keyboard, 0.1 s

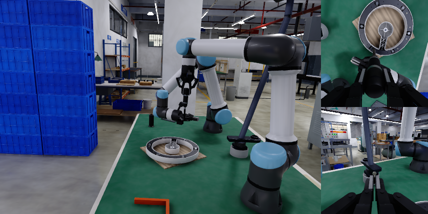R 230 367 1269, 86 0 -51, -51 0 -86, 3. L 158 183 1218, -2 100 1, -100 -2 1, 29. Camera 542, 1 23 97, 100 -3 0

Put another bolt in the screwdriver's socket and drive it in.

L> d18 r9 w8 x29
